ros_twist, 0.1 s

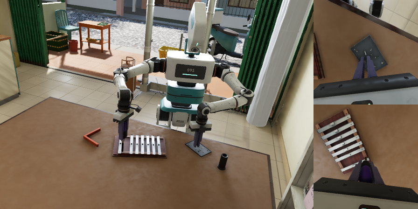R 574 -389 895, 1 0 -100, 89 -46 1, 31. L 456 64 792, 0 0 -100, -22 98 0, 10. Base. Camera 1704 -251 1703, -89 3 -46, -2 100 9

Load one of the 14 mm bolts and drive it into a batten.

right_twist: {linear: {x: -0.003, y: -0.001, z: -0.014}, angular: {x: 0.00, y: 0.00, z: 0.00}}
right_gripper: {position: 0.021}
left_twist: {linear: {x: 0.000, y: 0.000, z: 0.000}, angular: {x: 0.00, y: 0.00, z: 0.00}}
left_gripper: {position: 0.010}
cmd_vel: {linear: {x: 0.000, y: 0.000}, angular: {z: 0.00}}
